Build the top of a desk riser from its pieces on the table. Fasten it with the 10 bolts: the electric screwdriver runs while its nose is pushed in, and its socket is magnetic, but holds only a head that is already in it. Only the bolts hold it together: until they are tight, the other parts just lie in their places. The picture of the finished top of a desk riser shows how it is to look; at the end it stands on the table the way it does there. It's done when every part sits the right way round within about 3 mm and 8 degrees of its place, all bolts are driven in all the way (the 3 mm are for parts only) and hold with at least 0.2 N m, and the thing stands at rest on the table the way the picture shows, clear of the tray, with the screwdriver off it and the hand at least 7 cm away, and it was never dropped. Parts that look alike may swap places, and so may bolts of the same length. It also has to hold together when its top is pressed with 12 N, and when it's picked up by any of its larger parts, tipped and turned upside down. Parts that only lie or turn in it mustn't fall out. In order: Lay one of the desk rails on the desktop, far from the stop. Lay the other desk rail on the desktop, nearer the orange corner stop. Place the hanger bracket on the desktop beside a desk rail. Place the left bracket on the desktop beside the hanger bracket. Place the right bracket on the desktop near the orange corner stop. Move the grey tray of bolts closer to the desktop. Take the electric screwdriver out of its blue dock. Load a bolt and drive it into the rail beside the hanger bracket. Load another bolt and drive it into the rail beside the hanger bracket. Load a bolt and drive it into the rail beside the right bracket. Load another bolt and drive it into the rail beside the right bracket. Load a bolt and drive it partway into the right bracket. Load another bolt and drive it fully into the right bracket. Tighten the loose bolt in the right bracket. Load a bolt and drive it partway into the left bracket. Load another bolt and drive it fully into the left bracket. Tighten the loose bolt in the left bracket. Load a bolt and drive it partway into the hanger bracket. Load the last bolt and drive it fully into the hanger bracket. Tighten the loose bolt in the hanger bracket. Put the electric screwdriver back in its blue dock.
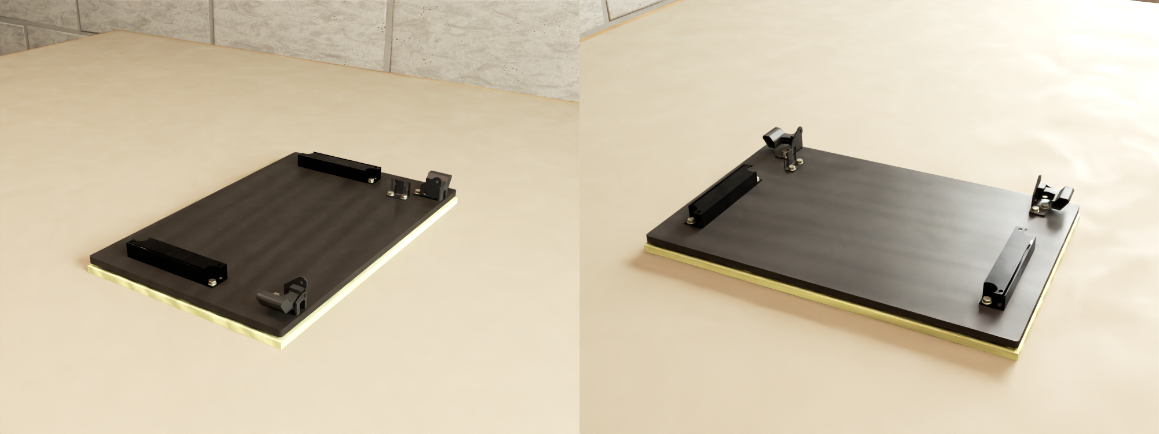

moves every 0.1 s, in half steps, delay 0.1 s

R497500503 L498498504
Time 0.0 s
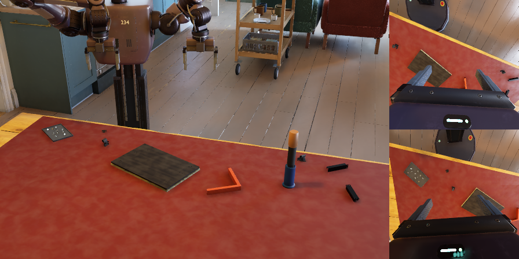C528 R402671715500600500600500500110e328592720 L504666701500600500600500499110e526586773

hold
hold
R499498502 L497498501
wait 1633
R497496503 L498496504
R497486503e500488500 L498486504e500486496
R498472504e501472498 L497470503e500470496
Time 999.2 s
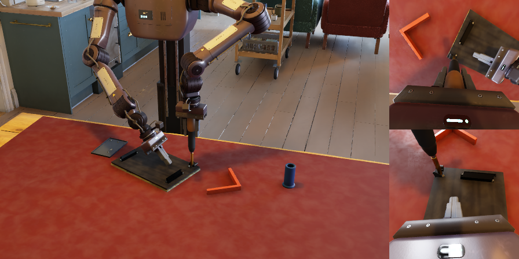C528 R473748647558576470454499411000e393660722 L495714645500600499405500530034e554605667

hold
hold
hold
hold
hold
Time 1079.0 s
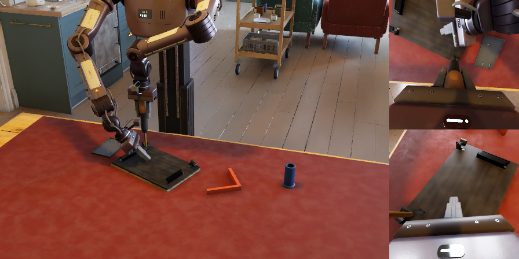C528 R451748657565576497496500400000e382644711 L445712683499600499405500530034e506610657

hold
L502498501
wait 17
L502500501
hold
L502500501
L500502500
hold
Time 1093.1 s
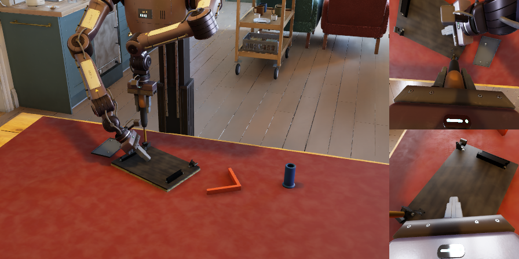C528 R451748657565576497496500400000e382644711 L445705683499600499405500530034e507607656

R500486504 L502492501
R498468504502502501500 L501490503
R491458507505508504500 L500490504
R479460513514518508514 L500490504
R468470523522530514510 L501490503
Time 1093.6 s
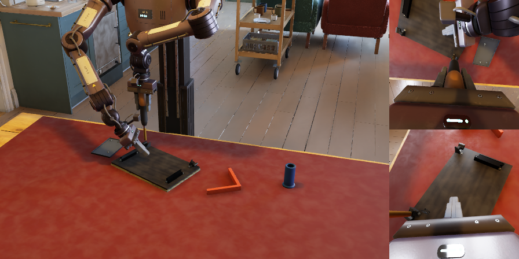C528 R450742657562578497491503400000e376642712 L445704683499600499405500530034e507606656

R457484529529544519500 L502492501
R446498533534554521500 L500492500
R441504536537560525500 L499492502
R440506537535562526500 L501490503
R438504537530564526500 L501490503
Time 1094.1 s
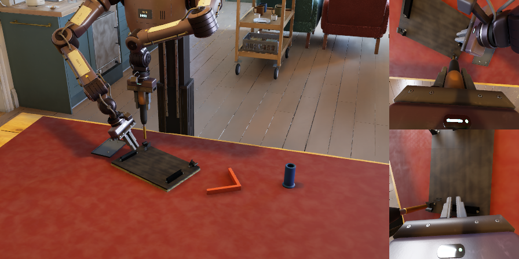C528 R436739665544590497444525421010e365640718 L445702683499600499405500530034e507605656

R438504537527568527500 L502492501
R441504536523568527500 L502492501
R440504537519570526500 L503490499499502502500
R438504537517570527500 L502486490499508506500
R440504537512568527500e490502513 L502480475502518512500
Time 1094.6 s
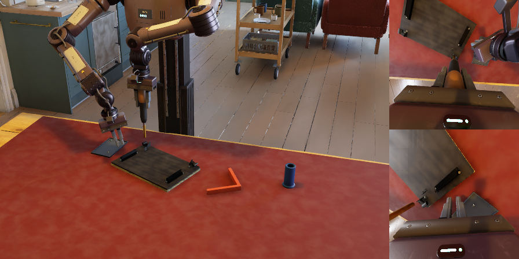C528 R418741676519598498404518478010e359641726 L445700682498600499405499531034e508604655

R449510532509560524500 L506470455504530521500e574474499
R459518524505550519500e502510510 L505462437504540530500
R471524516503534514500 L507456423502548536500
R484530511501518507500 L508452416498552540500
R494532508501508503500 L510456422496550540500
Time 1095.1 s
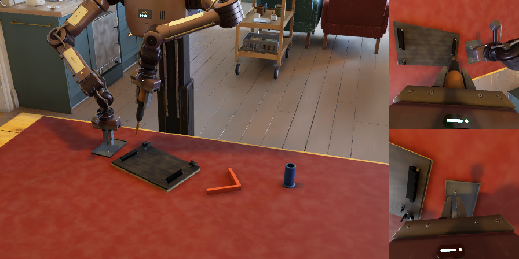C528 R406746682501600500403501524010e357643730 L446691666474596506425476562034e530596657

R498520504 L503456427493544536500
R499512502 L502466444494534528500
L502476464494522519500
R499500502500500500500 L502484481495512511500
hold
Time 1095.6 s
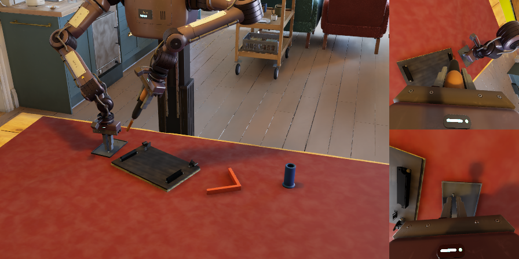C528 R406750683500600500404500526010e359645731 L447682650452587514458463583034e548595663

hold
L500498504500500500500
hold
hold
hold
hold
hold
R501498503
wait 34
R499502502
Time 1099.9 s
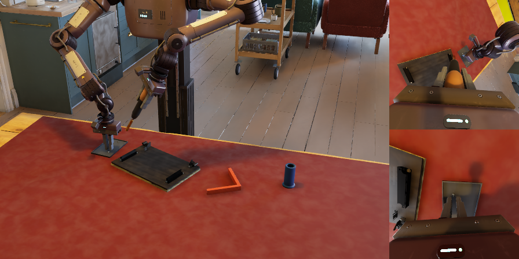C528 R406750683500600500404500526010e359645730 L447682650452587514458463583034e548595663

R499506502
R501508503
R502510501
R499508502
R499504502
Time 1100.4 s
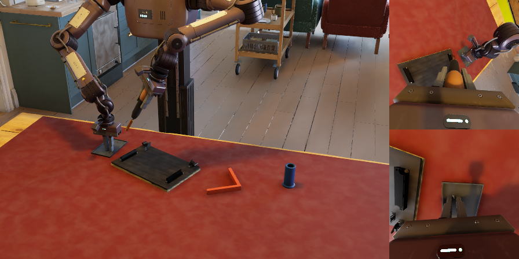C528 R406753682500600500404500526010e360646730 L447682650452587514458463583034e548595663

hold
R501500503
R501500503500500500490
hold
hold
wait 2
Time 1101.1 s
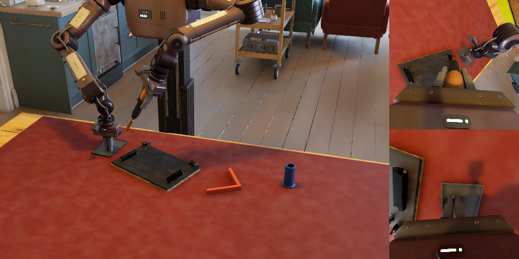C528 R406753682500600500404500526003e360646730 L447682650452587514458463583034e548595663

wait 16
R499498502
R498492504
R499480502
R501468498498496499500
R504460495497490497500
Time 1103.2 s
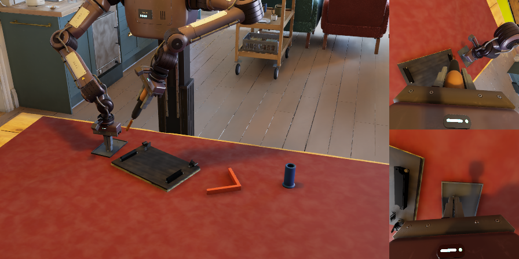C528 R406751683500600500404500526002e359645730 L447682650452587514458463583034e548595663

R508454491495480491500
R512454483494468484500
R515458476490454478500
R517462470482444475500
R520464469478440475500
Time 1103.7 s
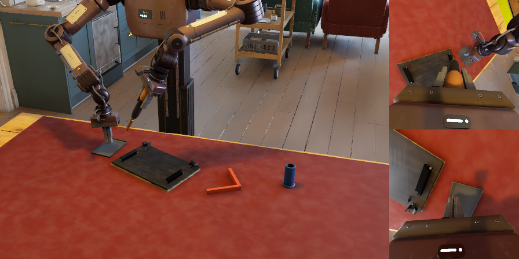C528 R408739678512599496401512501002e354640731 L447682650452587514458463583034e548595663

R522462470476440474500
R522462468472440475500
R522464468469440476500
R522462468464442478500
R521462468461446479500
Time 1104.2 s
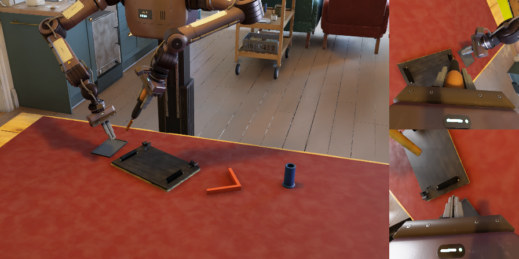C528 R414730669540591487422526443002e348633734 L447682650452587514458463583034e548595663

R522464470459448480500
R522466470460452483500
R525474474465460485500
R529486478472470488500
R531496483482482492500
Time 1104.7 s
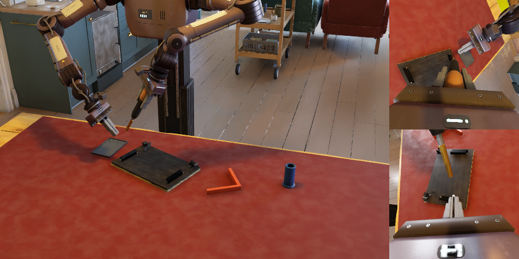C528 R420721660562576480461507408002e347631733 L447682650452587514458463583034e548595663

R529502489489492495500
R519504495
R513504499
R506502501500500500500
hold
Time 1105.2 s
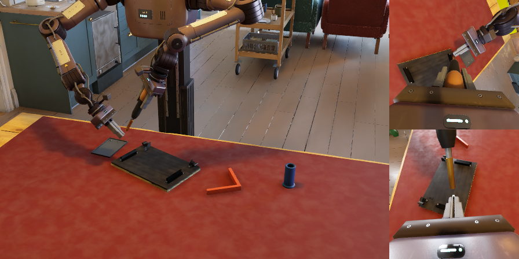C528 R427721656567571479470500405002e350633730 L447682650452587514458463583034e548595663

hold
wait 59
L499498502
L497502503
L494508504
L494514504
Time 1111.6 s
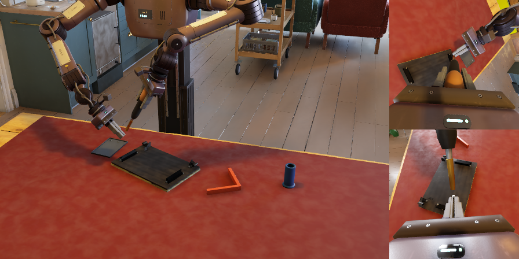C528 R427721656567571479470500405002e350633730 L447683650452587514458463583034e547596663

L494514504
L496508505
R501496503 L498502504
hold
hold
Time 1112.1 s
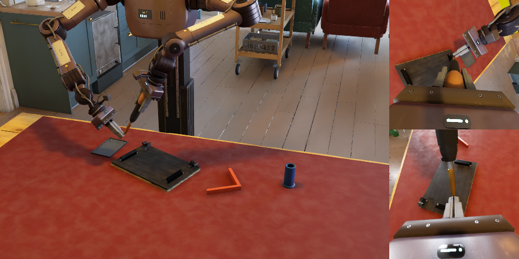C528 R427721656567571479470500405002e350633730 L445686650452587514458463583034e545597662

hold
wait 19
L498498504
hold
L498500504
L498500504
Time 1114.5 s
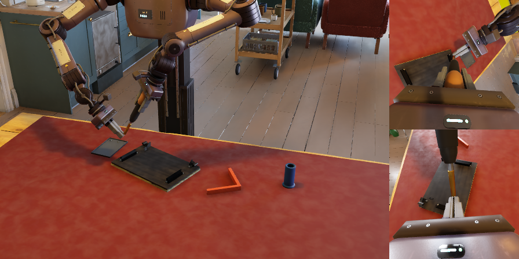C528 R427721656567571479470500405002e350633730 L445686650452587514458463583034e545597662

L499500502503496499500
L499500502506490501500
L501500503512480498500
L501498503515470496500
L499498502518464493500
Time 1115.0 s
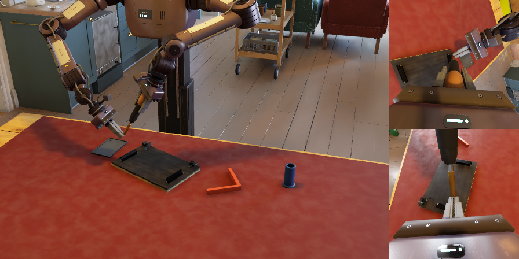C528 R427721657567571479470500405002e350633730 L445687650452586515448459575034e545599661

L499498502520462494500
L501498503520462494500
L501498503520462494500
L501498503520462494500
L501498503520462494500
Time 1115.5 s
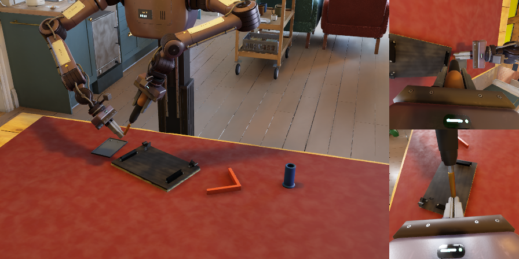C528 R427721656567571479470500405002e350633730 L445687650453587514424452543034e545601662

L501498503520462494500
L499498502520462494500
R499498502 L501498503520462494500e494504498
L501498503520462494500
L501498503520462494500
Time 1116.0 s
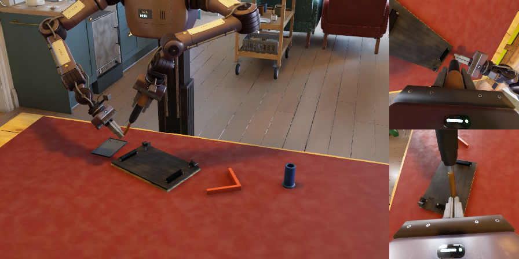C528 R427721656567571479470500405002e350633730 L445687650453587514412452502034e546603662

L501498503520462494500
L501496503520464494500
L501498503518466495500
L501498503511478496500
hold
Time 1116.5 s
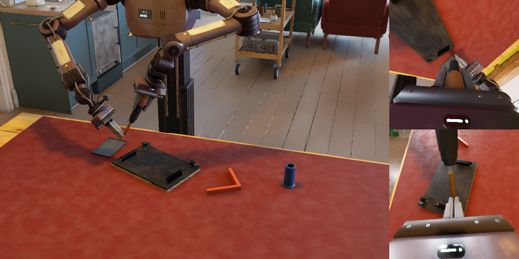C528 R427721656567571479470500405001e350633730 L445688650454587514415461464034e546606662

L501498503497506501500
L499498502493514501500
L499498502495510502500
L501498503
hold
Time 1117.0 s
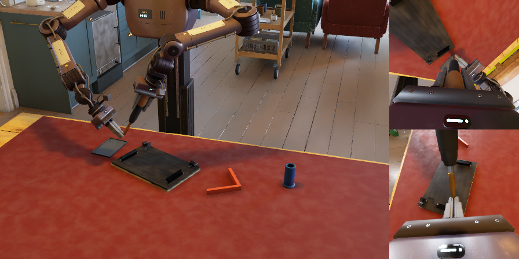C528 R426721656567571479470500405001e350633730 L445688650454587514414459469034e545606662

hold
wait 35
R501500503500500500515
hold
hold
hold
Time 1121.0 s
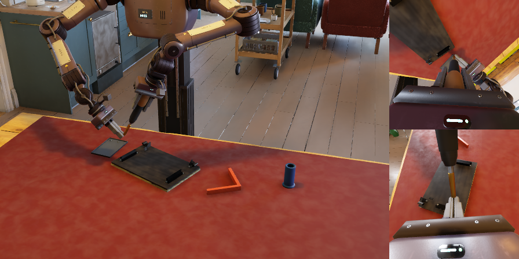C528 R427721656567571479470500405001e350633730 L445688650454587514414459469034e546606662

hold
hold
hold
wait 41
R496494505 L504492502
R489490506 L506484501
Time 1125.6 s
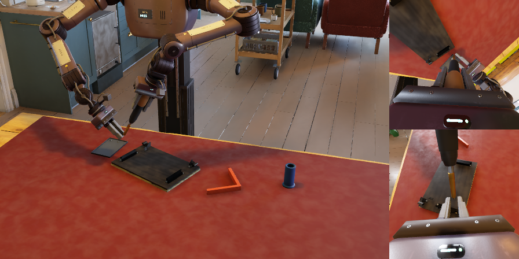C528 R427721656567571479470500405016e350633730 L445688650454587514414459470034e546606662

R476490511 L511478505496502498500
R462494518500498500484 L513476514495506496500
R448504525502496501500 L511486531491514490500
R442514529506494502500 L507500549486520483500e473480486
R458526527505492504500 L501520568481528479500
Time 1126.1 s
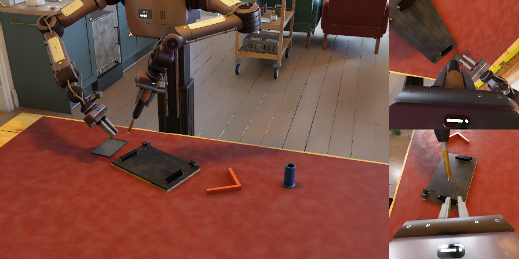C528 R417721661567572481472501404016e346630734 L448684654460591512410463478034e547603662

R483536523505490504500 L496532581479534473500
R525540513505488504500 L495538587480538472500
R561536500504486506500 L493538586482538471500
R586530492500486504500 L496540579485534474500
R599522484498486504500 L498540569488530477500e394510493
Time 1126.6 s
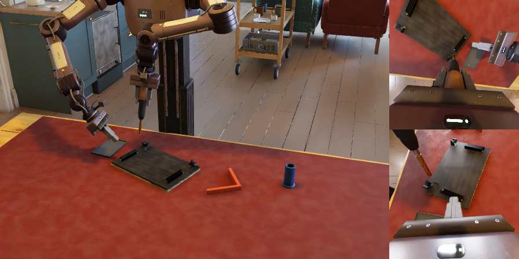C528 R421731664566575491483504402000e351633729 L446694676488599503402487515034e525602656

R601518483497486503500e564524443 L500538550492522483500
R596514479494488504500 L502532531496512489500
R585516480495490502500 L502524516500506496500
R571524487497492503500 L503518508501502498500
R545528491
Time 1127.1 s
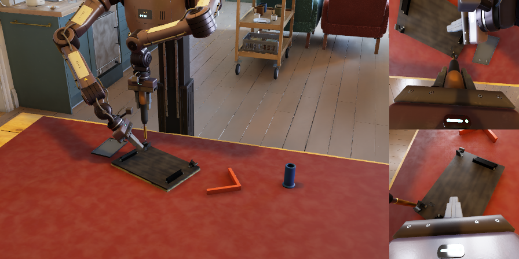C528 R446737658565576497494501400000e367639715 L446704686499600499405500530034e506605656

R525532498499498502500 L501498503
R509530500
R504526502
R498522504498500499500
R499514502
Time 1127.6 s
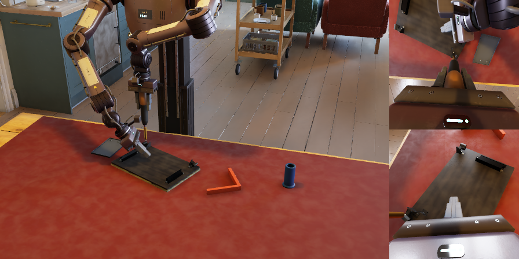C528 R451745657564577497496500400000e378643711 L446704686499600499404500530034e506606656

R502508501
R501506503
R499506502
R499506502
R501504503
